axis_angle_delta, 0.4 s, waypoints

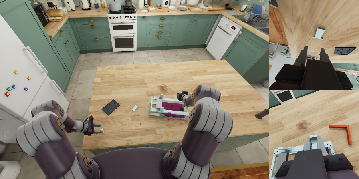R 572 -438 173, 75 -16 -64, -21 -98 0, 22. L 380 228 71, 18 -62 -76, 96 28 0, 44. Base. Camera 20 -3 934, 64 -6 -76, -9 -100 0

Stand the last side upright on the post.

right position: 0.0 -0.1 -0.1; rotation: 0.91 -0.06 0.40 0.1; gripper: 2.0
left position: 0.0 -0.1 0.0; rotation: 1.00 0.07 0.01 0.2
base: 0.0 3.7 0.0
